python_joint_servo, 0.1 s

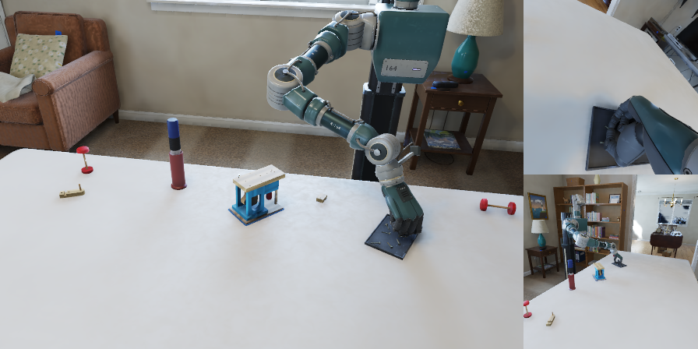R joints 70 33 -94 91 60 -47 30, 556 2 0, -11 -2 -99, 77 63 -10, 0, tips 17 40 106, 19 54 108, 7 44 73, -10 41 65, -22 39 59. Torso joints 648. Base. Camera 1442 -235 662, -85 -12 -51, -15 99 1
arm.servo_j([1.228, 0.569, -1.642, 1.593, 1.052, -0.814, 0.516])
arm.gripper.move(0.000)
arm.move_thumb(0.017, 0.040, 0.106)
arm.move_index(0.019, 0.054, 0.108)
arm.move_middle(0.007, 0.044, 0.073)
arm.move_ring(-0.010, 0.041, 0.065)
arm.move_little(-0.022, 0.039, 0.059)
torso.move(0.648)
base.move(0.000, 0.000, 0.000)

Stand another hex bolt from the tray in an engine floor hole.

arm.servo_j([1.227, 0.569, -1.643, 1.592, 1.052, -0.815, 0.515])
arm.move_thumb(0.017, 0.041, 0.106)
arm.move_index(0.019, 0.051, 0.107)
arm.move_middle(0.007, 0.044, 0.070)
arm.move_ring(-0.010, 0.041, 0.062)
arm.move_little(-0.020, 0.039, 0.057)
